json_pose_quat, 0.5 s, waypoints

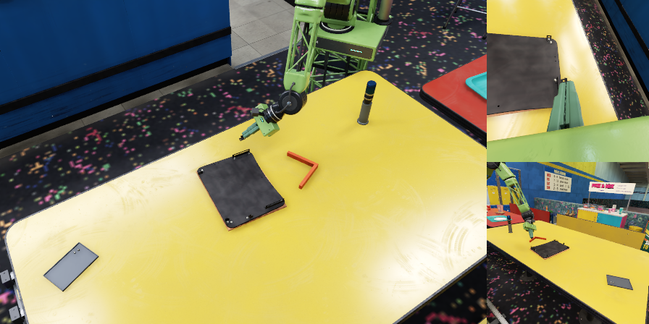R 928 -91 873, 36 -65 -66, -54 -73 43, 0. Base. Camera 1944 438 1971, -60 -31 -73, -44 90 -3
{"arm": {"position": [0.928, -0.091, 0.873], "rotation": [0.304, 0.888, -0.208, 0.275], "gripper": 0.000}, "base": [0.000, 0.000, 0.000]}

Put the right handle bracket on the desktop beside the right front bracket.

{"arm": {"position": [1.005, -0.163, 0.837], "rotation": [0.124, 0.870, -0.301, 0.371]}}
